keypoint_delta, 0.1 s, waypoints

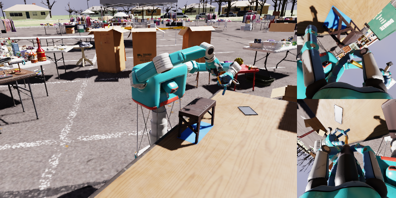R 433 358 1322, 46 76 45, -83 19 52, 28, tips 0 -20 122, 21 0 123, 0 21 122, -20 0 122. L 507 482 1389, -63 47 -62, 70 0 -71, 0, tips 0 5 111, 84 0 117, 0 -6 111, -84 0 117. Base. Camera 722, -1 38 93, 100 2 0

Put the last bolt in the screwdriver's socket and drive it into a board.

R506506502488502510510502487t501523486i466499478m504468480r531499481 L499498499505504499499504505t500498498m500504497r500500500 B500500500
